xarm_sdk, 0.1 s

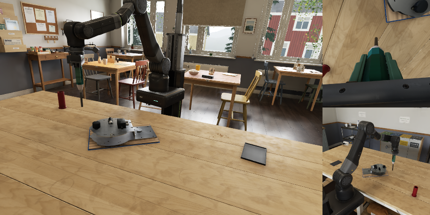R 647 -81 1013, -1 -1 -100, 69 72 -2, 31. Base. Camera 1221 768 1227, -80 -50 -34, -55 83 5
arm.set_servo_cartesian([647.3, -80.5, 1012.5, -179.1, 0.0, 136.2])
arm.set_gripper_position(240)
base.move(0.0, 0.0, 0.0)

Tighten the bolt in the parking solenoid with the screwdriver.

arm.set_servo_cartesian([659.3, -28.4, 1008.7, -179.4, -0.4, 141.6])
arm.set_gripper_position(0)
